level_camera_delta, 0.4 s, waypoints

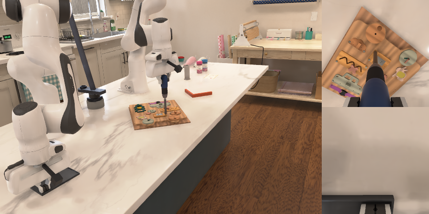R -414 550 784, 0 100 0, -62 0 -79, 2. L -6 361 1334, 1 100 -1, -68 0 -74, 34. Camera 567, -2 35 94, 100 6 0

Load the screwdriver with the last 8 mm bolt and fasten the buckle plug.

R500478500500500500498 L500505501499500500490
